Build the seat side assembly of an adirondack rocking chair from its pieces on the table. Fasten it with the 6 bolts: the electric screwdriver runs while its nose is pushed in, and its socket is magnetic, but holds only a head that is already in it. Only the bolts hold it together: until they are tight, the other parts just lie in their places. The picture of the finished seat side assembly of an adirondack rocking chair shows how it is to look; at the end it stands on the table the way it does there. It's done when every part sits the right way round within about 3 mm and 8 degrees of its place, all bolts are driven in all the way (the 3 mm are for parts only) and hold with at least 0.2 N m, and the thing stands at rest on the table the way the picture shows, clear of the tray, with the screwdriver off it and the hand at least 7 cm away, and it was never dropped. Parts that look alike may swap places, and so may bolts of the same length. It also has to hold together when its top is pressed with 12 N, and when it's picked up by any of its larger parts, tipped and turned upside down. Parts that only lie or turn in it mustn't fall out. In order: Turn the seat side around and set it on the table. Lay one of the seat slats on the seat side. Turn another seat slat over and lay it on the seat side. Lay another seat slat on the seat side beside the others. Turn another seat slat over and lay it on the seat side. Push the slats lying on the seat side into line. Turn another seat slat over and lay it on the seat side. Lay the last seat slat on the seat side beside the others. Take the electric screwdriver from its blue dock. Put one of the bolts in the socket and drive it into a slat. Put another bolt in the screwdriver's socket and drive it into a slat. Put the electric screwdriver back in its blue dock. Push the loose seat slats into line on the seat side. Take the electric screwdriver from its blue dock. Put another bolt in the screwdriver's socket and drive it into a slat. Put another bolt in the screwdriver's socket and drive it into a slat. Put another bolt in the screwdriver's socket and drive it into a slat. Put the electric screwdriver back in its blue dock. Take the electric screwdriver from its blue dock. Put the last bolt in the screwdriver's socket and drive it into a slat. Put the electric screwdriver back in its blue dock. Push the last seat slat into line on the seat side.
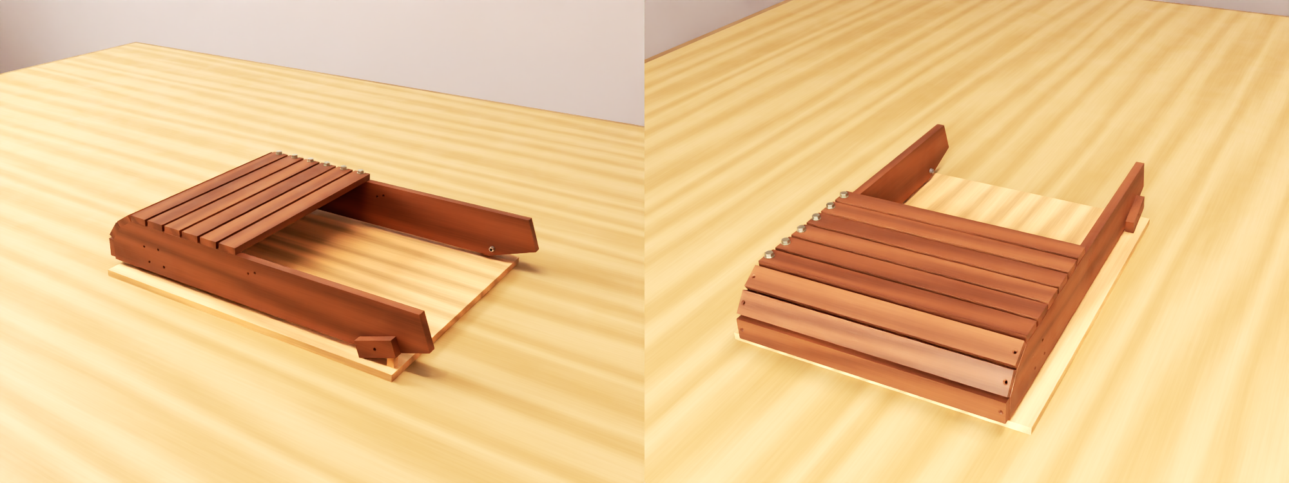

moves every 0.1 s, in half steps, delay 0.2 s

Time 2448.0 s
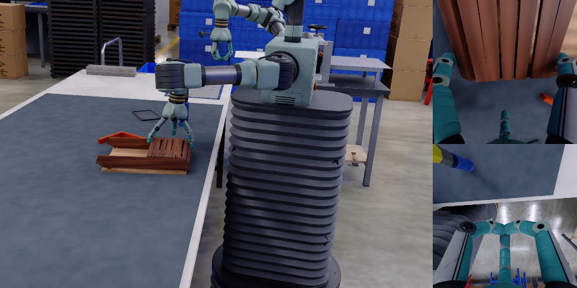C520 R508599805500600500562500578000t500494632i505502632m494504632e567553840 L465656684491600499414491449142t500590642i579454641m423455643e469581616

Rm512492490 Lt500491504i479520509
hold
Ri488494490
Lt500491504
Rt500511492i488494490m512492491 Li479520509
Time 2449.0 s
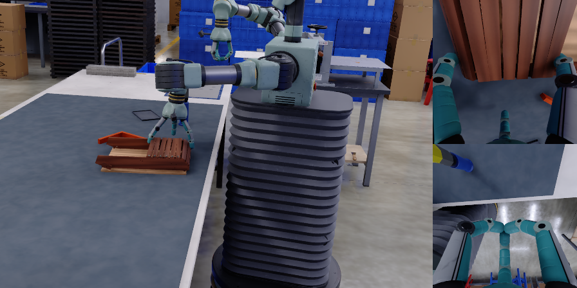C520 R508599805500600500562500578002t500490635i508503632m493504633e567553840 L465656684491600499414492449142t500589643i577456643m423455643e469581617

Li481518508
hold
Li481517508
hold
Lt500493503i482516508
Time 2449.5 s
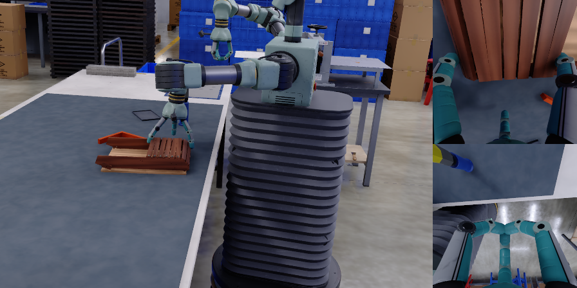C520 R508599805500600500562500578000t500493633i506503632m494503632e567553840 L465656684491600499414492449142t500591642i577457643m423455643e469581617

hold
hold
hold
Lt500493503i482516508
Lt500492503
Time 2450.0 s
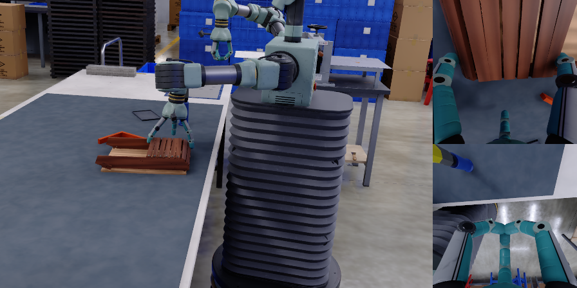C520 R508599805500600500562500578000t500493633i506503632m494503632e567553840 L465656684491600499414492449142t500591642i577456643m423455643e469581617

hold
Li482515508
hold
Li483515507
hold
hold
hold
hold
hold
Lt500492504i484515507
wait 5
Li484514507
hold
Lt500491504i485514507
hold
hold
hold
Lt500493503i488511506m501501501
Lt500494503i492507505
hold
Li491508505
Lt500494503
Li490509506
Lt500493503i489510506
hold
hold
Lt500493503i488511506
hold
Lt500492503i487511506
Li487512506
hold
Li487512507
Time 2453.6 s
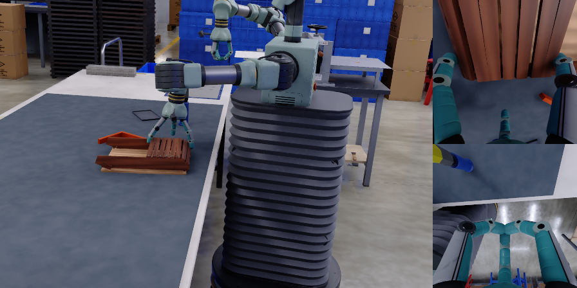C520 R508599805500600500562500578000t500493633i506503632m494503632e567553840 L464656684491600499414491449142t500589643i577455643m424456644e469581616

Li486513507
hold
hold
Lt500492504i485514508
Lt500491504
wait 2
Li484515508
hold
Lt500490504
hold
Li483516508
hold
Lt500490504
Li483517508
hold
Li482517508
Lt500489504
Li482518508
hold
Li481518508
hold
Li481519508
Lt500489505
hold
Li481519508
Lt500488505
Li480519508
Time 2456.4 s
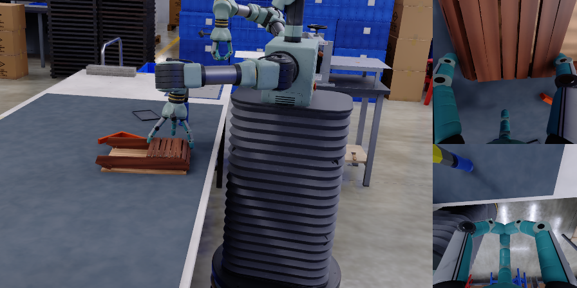C520 R508599805500600500562500578000t500493633i506503632m494503632e567553840 L464656684491600499414491449142t500589643i577455643m424456644e469581617

hold
Lt500487505i480520508
hold
hold
hold
Lt500487505
Lt500486505i479521508
hold
hold
hold
hold
hold
Li479522508
hold
Li478522508
hold
Lt500486506
Lt500485506
Li478523508
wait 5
Lt500484506
Li477524509
hold
hold
hold
Lt500483506
hold
Li476525509
hold
hold
hold
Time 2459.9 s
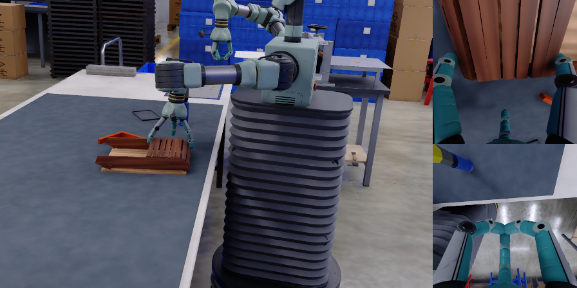C520 R508599805500600500562500578000t500493633i506503632m494503632e567553840 L464656684491600498414491449142t500588643i577455643m424456644e469581617

hold
hold
Li475526509
hold
hold
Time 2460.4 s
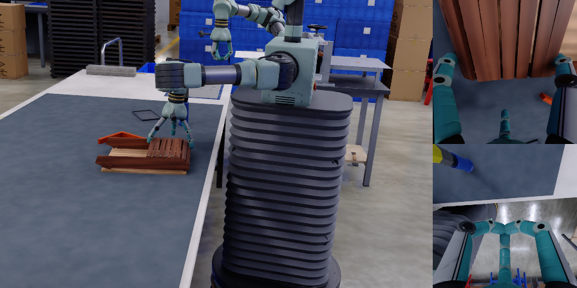C520 R508599805500600500562500578000t500493633i506503632m494503632e567553840 L464656684491600498414491449142t500588643i577455643m424456644e469581617

hold
hold
Li475527509
hold
Li474527509
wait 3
Li474528509
Lt500485505i475527509m498499499
hold
Lt500487504i477526508m497498498
Lt500488504
Lt500488504i478525508
Lt500488504i478524507
Lt500489504i479524507
Li479523507
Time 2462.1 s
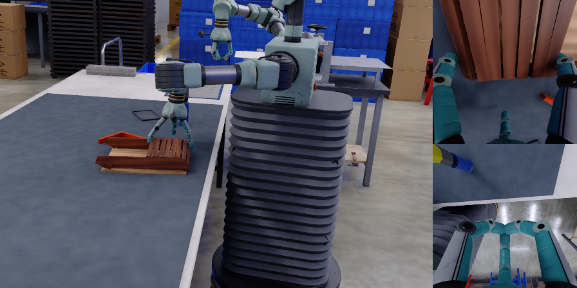C520 R508599805500600500562500578000t500493633i506503632m494503632e567553840 L465656684491600499414492449142t500589642i577456643m421454642e469581617

L499504498502500506500t500491504i481522507m499499499
Lt500492503i482521506
Li483521506
Lt500492503i483520507
Lt500494502i485518506m499499498
Lt500495502i486517506
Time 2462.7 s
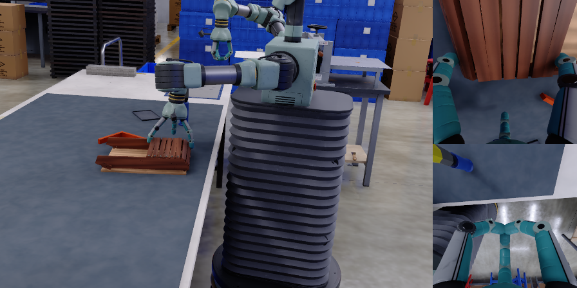C520 R508599805500600500562500578000t500493633i506503632m494503632e567553840 L465656684491600498414491449142t500590641i577457641m420453641e469581617

Li487517506
Lt500496502i487516506m499500499
Lt500498502i489514506m498499499
Lt500498501i490513505
Lt500500499i493511504m497499498
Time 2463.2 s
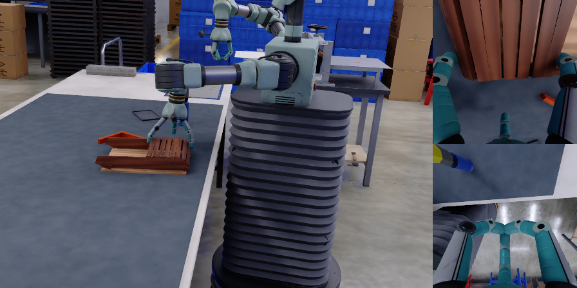C520 R508599805500600500562500578000t500493633i506503632m494503632e567553840 L465656685491600499414491449142t500592640i578457641m419453639e469581617

L499502496t500500499i494509504
Lt500501499i495508504
Lt500501499i496507503
Lt500503498i498505501m498499498
Lt500503498i499504501
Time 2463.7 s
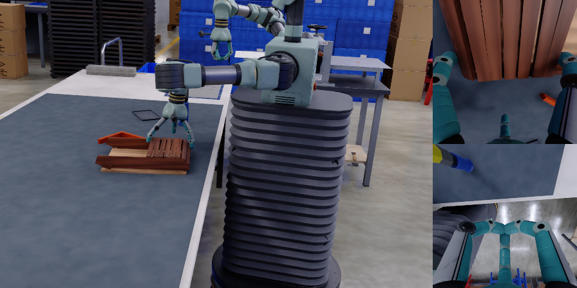C520 R508599805500600500562500578000t500493633i506503632m494503632e567553840 L465656684490600499415491449142t500594638i579457641m416452637e469581617

Lt500503498i500503500m499499499
Lt500502499i501502500
Lt500503498i503500498m499499499
Li503499498
Lt500503498i505497497m497498498
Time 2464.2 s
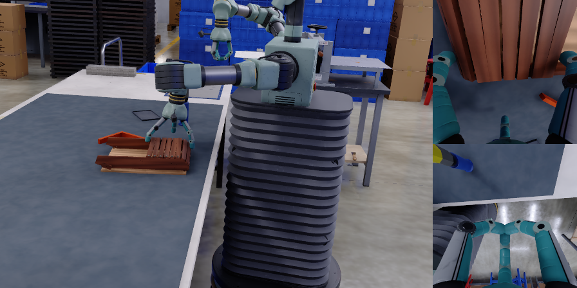C520 R507599805500600500562500578000t500493633i506503632m494503632e567553840 L464656684489599499414490449142t500599635i582455638m414451635e469582616

Li505496497
Li504495497
Lt500501499
Lt500502498i502497498m499499499
L502498499i502498498
Lt500503497i503497497m497499498
Lt500502498
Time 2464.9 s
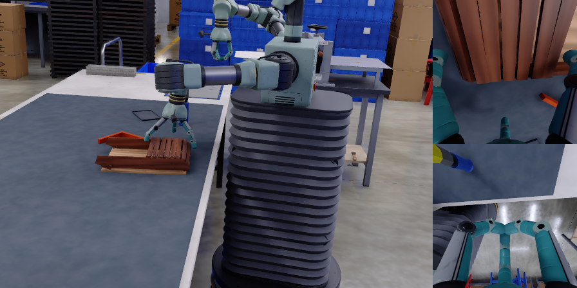C520 R507599805500600500562500578000t500493633i506503632m494503632e567553840 L464656684489599499414490449142t500602633i588449634m411449633e469582616

Lt500503498i503498498m497498498
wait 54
L502494499t500502498i503499498m498499498
L503490497
L504478499
L503466500
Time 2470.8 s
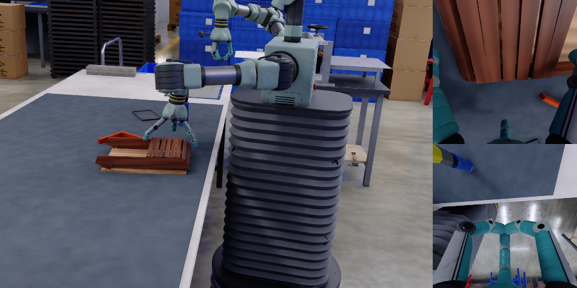C520 R507599805500600500562500578000t500493633i506503632m494503632e567553840 L464656684489599499414490449142t500607629i594446630m408446631e469581616

L501452502
L501440502
L503434500500502500500
L503430497500506500500
L504434492499516498500
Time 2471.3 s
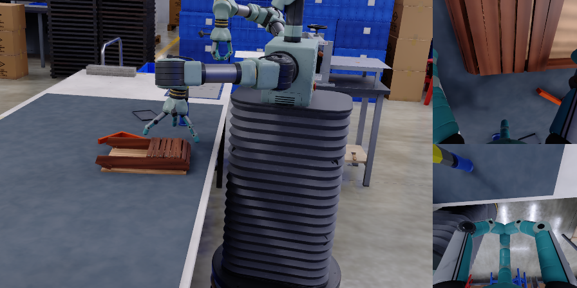C520 R507599805500600500562500578000t500493633i506503632m494503632e567553840 L464649685489599500414490449142t500608628i595446629m408446631e469576616

L502438483496532498500
L500444469495552497500
L499448454493572495500
L500452443492586493500
L501454438492596493500
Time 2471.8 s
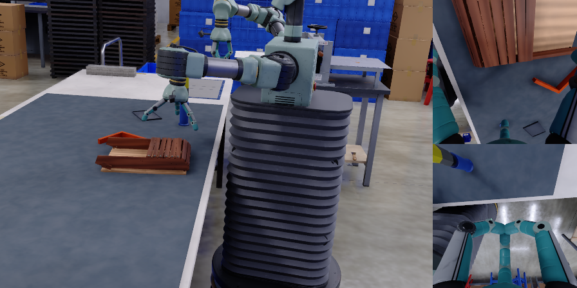C520 R507599805500600500562500578000t500493633i506503632m494503632e567553840 L465637682490599500406490466142t500608628i595446629m408446631e472567612

L502456436492600493500
L501456438494602492500
L501456438494602492500
L501454438495602494500
L501456438497598493500
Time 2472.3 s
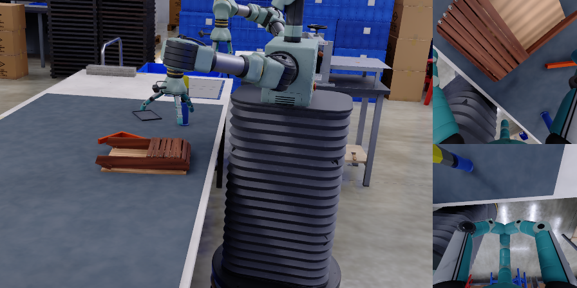C520 R508599805500600500562500578000t500493633i506503632m494503632e567553840 L465628670495600500405495530142t500608628i595446629m408446631e480560600

L501460440498590494500
L500468449498574494500
L498476463499556496500e526484479
L500484477499538498500
L500492487
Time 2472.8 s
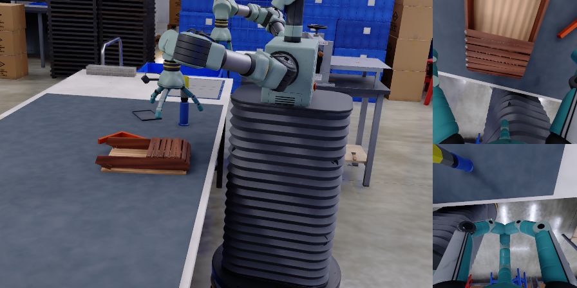C520 R508599804500600500562500578000t500493633i506503632m494503632e567553840 L465621659499600500440499580142t500608628i595446629m408446631e487556592

hold
L503496497500502500500
L502498499
hold
hold
hold
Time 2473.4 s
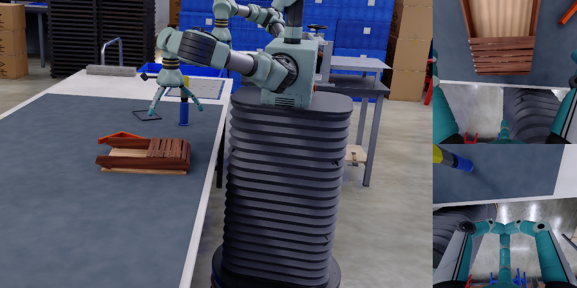C520 R507599804500600500562500578000t500493633i506503632m494503632e567553839 L465620657500600500450500587142t500608628i595446629m408446631e489555591

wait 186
L503502503500492500500
L502506509500484500500
L504514520500466503500
L504522530501450504500
L506530542501432504500
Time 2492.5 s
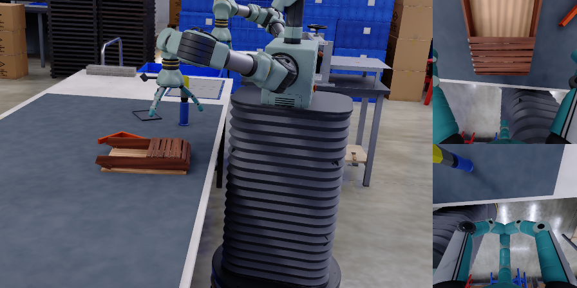C520 R507599804500600500562500578000t500493633i506503632m494503632e567553839 L465621658500600500444500583142t500608628i595446629m408446631e488555592

L505536550502418506500
L503538557503408507500
L501542558505402506500
L502540560506400508500
L504540559508400507500
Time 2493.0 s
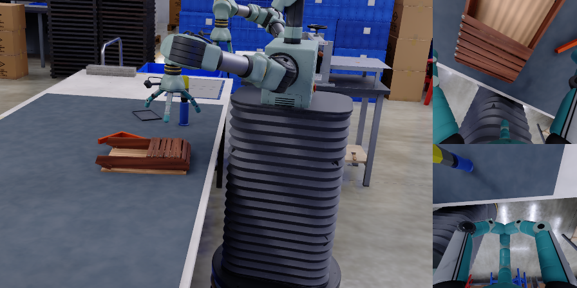C520 R507599805500600500562500578000t500493633i506503632m494503632e567553839 L465628668496600500409496542142t500608628i595446629m408446631e480560600

L505538560508400507500e460532558
L505542560508402507500
L504544556508410507500
L503548549508422507500
L502550534507440505500
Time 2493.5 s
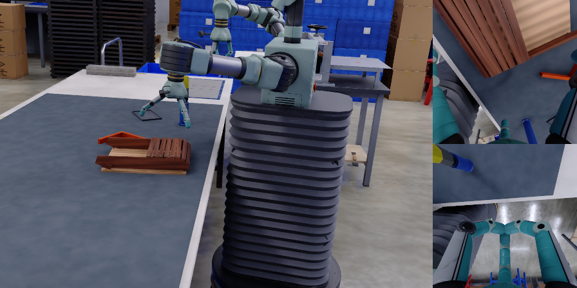C520 R507599805500600500562500578000t500493633i506503632m494503632e567553840 L465636680492600499403492477142t500608628i595446629m408446631e473567611

L500552523505458503500
L502548512504476502500
L502544506
L504534502
L503526500
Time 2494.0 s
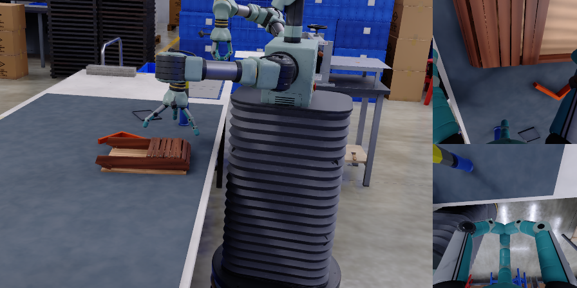C520 R507599805500600500562500578000t500493633i506503632m494503632e567553840 L465646685489599500414491450142t500608628i595446629m408446631e469575616

L502514499
hold
hold
hold
hold
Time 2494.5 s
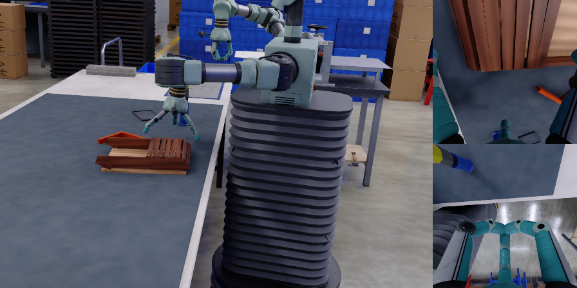C520 R507599805500600500562500578000t500493633i506503632m494503632e567553840 L465650685489599500414491449142t500608628i595446629m408446631e469578616

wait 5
L503500497
L502502496
L502506496
L500510497
L502512499
L503514497
L503514497
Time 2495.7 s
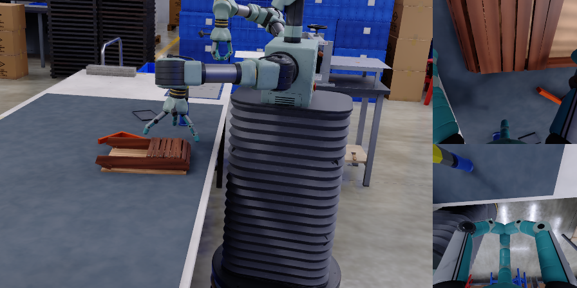C520 R507599805500600500562500578000t500493633i506503632m494503632e567553840 L465651685489599500414491449142t500608628i595446629m408446631e469579616

L503514497
L502512499
L502512499
L502512499
L502514499
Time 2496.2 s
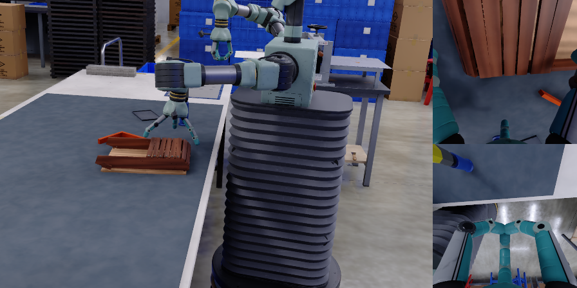C520 R507599805500600500562500578000t500493633i506503632m494503632e567553840 L465654685489599500414491449142t500608628i595446629m408446631e469581616

L500512497
L500508497
hold
hold
hold
